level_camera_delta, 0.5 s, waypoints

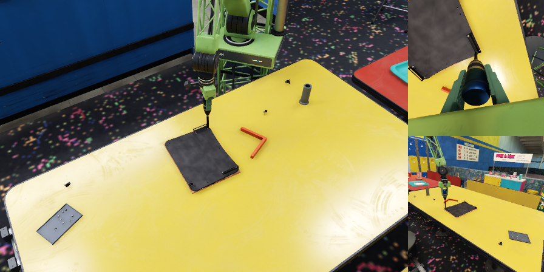R -16 1053 1150, 0 100 0, -27 0 96, 36. Base. Camera 1971, -2 73 68, 100 3 0

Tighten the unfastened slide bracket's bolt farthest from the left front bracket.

R499499501500544500490
